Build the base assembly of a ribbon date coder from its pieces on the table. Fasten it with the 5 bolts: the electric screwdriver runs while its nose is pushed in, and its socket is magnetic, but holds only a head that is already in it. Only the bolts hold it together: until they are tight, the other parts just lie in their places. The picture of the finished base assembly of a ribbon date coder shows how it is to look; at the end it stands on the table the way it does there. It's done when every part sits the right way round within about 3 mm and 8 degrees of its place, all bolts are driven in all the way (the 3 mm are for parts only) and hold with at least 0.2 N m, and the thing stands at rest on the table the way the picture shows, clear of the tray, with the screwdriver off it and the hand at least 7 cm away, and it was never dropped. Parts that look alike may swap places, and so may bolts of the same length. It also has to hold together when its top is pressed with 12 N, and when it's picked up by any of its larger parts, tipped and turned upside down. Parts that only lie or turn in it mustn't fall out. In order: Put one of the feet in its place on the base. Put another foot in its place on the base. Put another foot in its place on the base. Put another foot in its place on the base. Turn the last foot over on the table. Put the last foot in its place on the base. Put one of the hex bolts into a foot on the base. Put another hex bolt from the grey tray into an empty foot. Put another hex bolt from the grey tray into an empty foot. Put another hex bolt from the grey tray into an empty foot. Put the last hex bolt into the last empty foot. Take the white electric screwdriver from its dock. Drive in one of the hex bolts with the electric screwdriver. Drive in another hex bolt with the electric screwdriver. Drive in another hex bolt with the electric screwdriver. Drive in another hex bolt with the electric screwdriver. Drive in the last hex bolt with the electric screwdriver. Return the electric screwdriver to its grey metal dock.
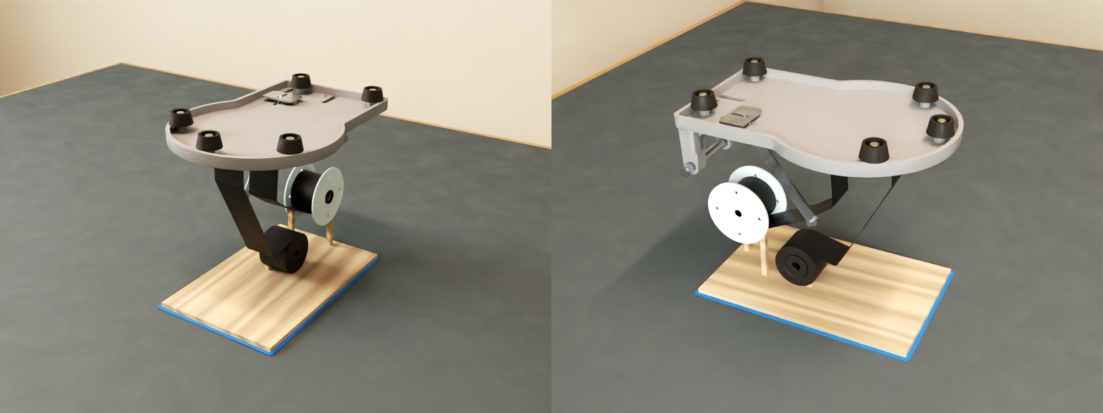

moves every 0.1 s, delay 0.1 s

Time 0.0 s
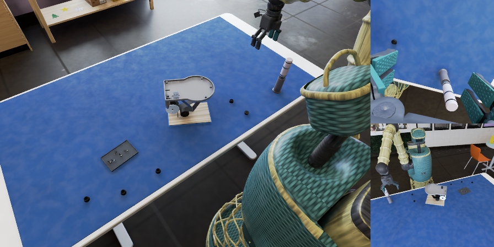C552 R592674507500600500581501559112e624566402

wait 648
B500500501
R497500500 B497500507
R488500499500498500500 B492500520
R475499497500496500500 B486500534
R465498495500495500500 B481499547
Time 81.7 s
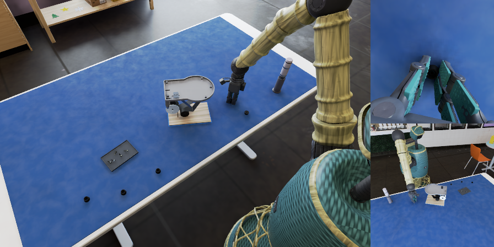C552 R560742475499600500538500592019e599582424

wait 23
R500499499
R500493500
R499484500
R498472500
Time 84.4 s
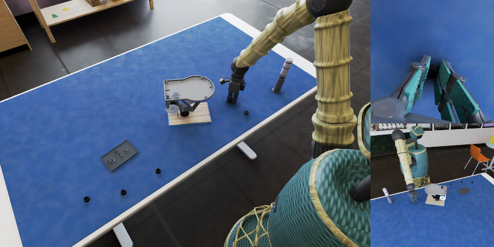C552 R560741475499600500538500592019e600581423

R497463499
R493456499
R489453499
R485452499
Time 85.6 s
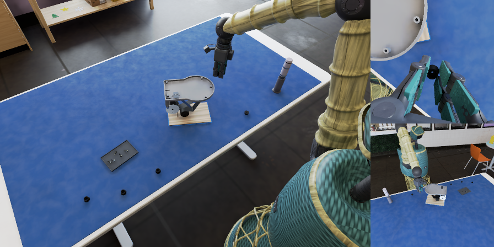C552 R534691474499600500538500592019e603570397

R455494495
R463504497
R475511498
R487512499
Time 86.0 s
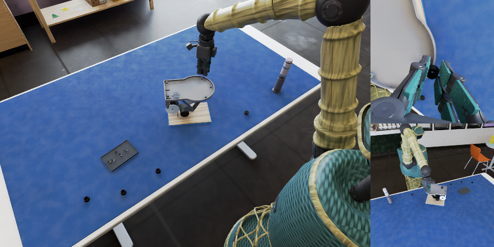C552 R515688472500600500538500592019e591573397

R495509500
R499504500
hold
hold
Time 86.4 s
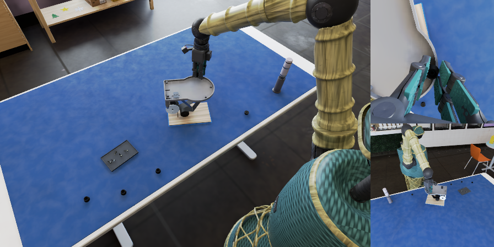C552 R512692472499600500538501592019e588575399

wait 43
R501500499
R505500497e501498495
R508500495
R508500495
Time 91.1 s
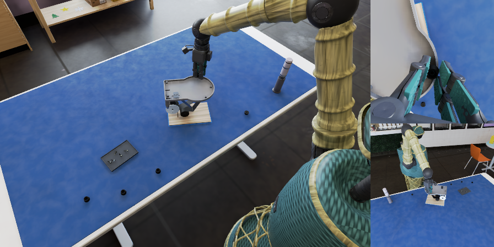C552 R513692471499600500538501592019e588575398

R507501496
R504503498
R502503499
R501503500
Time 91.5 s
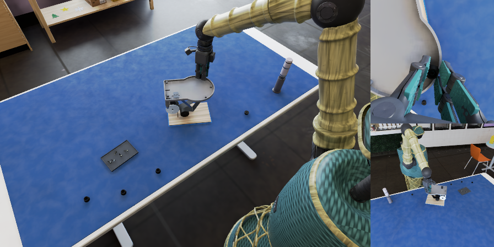C552 R515693470499600500538500592019e590574397

R501502500500500500515
hold
hold
hold
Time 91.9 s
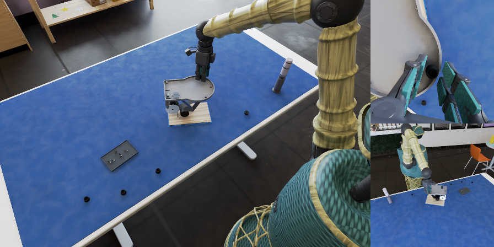C552 R516694470499600500538501592036e590574397

hold
hold
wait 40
R499494500
R498487500
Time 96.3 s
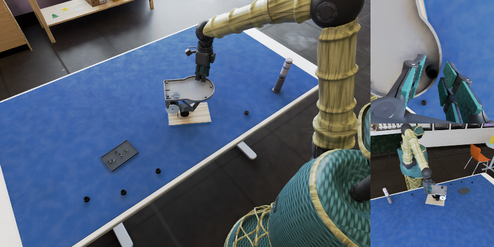C552 R516694470499600500538501592034e590574397

R495481490
R489480476
R483484463500499500500
R478489455500498500508
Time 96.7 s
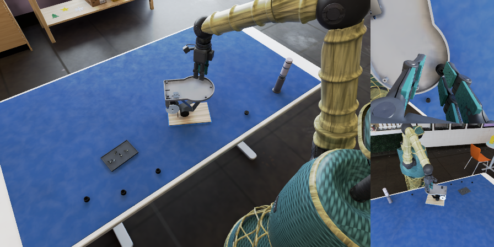C552 R512686463499600500538501592034e591572392

R477496453500496499500
R477500452500493500500
R477503452499491500500
R477505452499489500500
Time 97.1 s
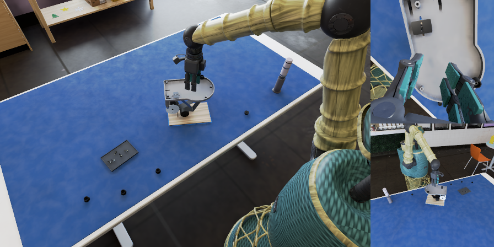C552 R502685443499600500531500595042e589570381

R476508452499488500500e491501482
R475509451499488500500
R475510451500488500500
R476513453500488500500
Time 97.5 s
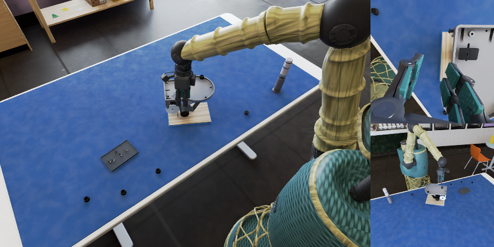C552 R492688422500600500514500599042e584571372

R477516454499488501500
R476519454499488501500
R477521455499488500500
R478523457499487500500
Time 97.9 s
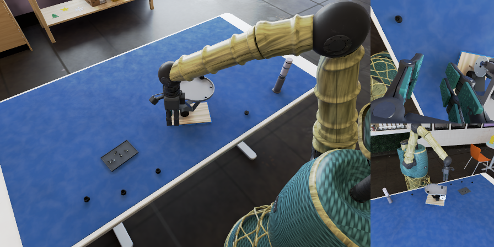C552 R481695402500600500496500600042e578573367

R480527458499488500500
R481530459500489501500
R482534460500490501500e475514488
R483536463499491500500
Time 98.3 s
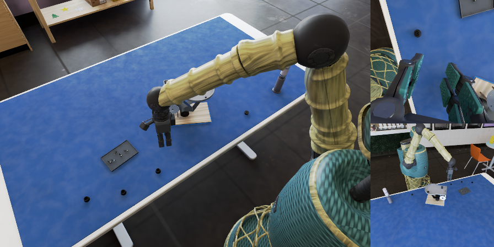C552 R473708383500600500478500598042e569578363

R486540469499494500500e473517502
R488544474500496501500e472518508
R491542481
R494537488
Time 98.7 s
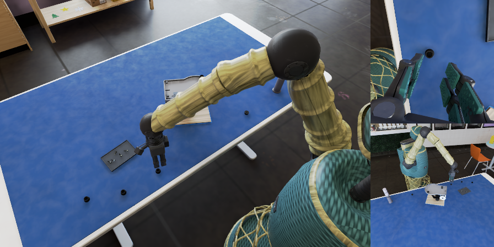C552 R467725370501600500470500595042e556585361

R497529494
R499519498
R500510500
hold
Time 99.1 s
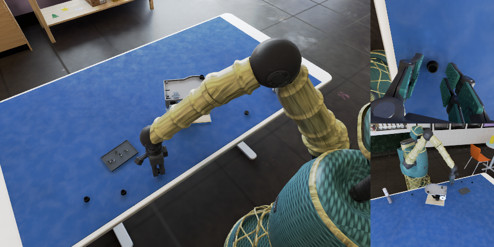C552 R466737368500600500470500595042e548591361

R500500500
R500500500
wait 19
R500503500
R500507501
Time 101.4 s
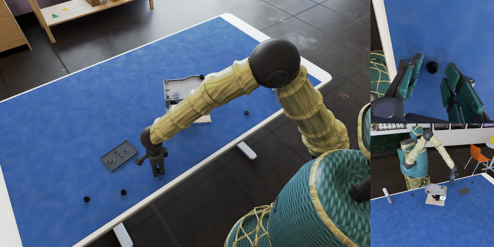C552 R465737368500600500470500595042e548591361

R500509501
R500507500
R499505499499500500500
R499503500
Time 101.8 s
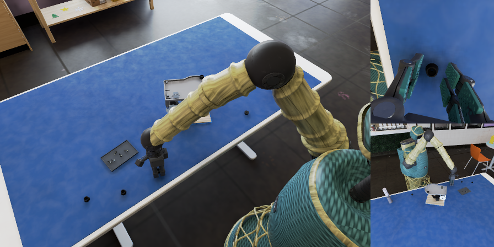C552 R465740368500600500470500595042e546593362

R499503501
R500502500
hold
R500500500500500500469
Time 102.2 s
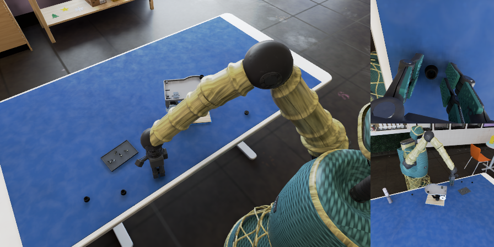C552 R465742368500600499470501595042e545594363

hold
hold
hold
hold
hold
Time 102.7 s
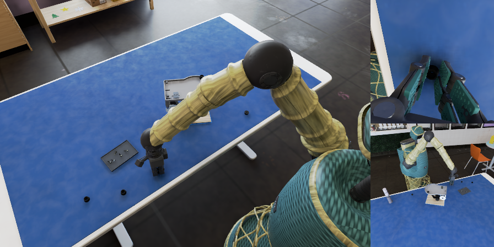C552 R465742368500600499470501595019e545594363

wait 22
R500495499
R500487499
R501476501
R501465503500499500500
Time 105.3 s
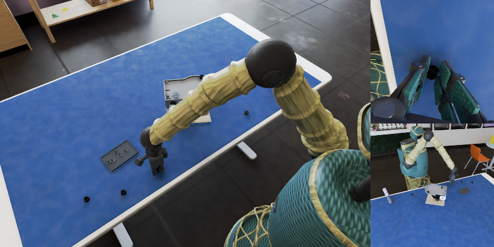C552 R465738368500600499470501595019e547593363

R501457508500497499500
R501452514500494499500e525482507
R501452521500491500500
R502454527500487500500
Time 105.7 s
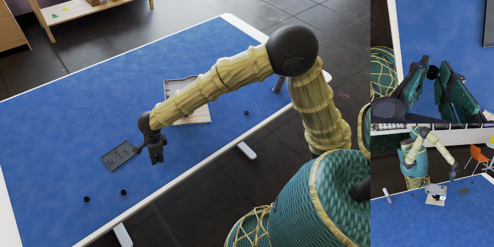C552 R466719373500600499464501593019e556585365

R503458533500484500500
R505461537500484499500
R505466539500484499500
R505469541501483500500
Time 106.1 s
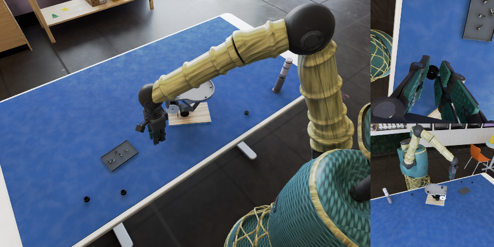C552 R467701387500600499443501582019e568579378

R506474544501483500500
R506478546500484500500
R505482548500485500500
R506486551500486500500
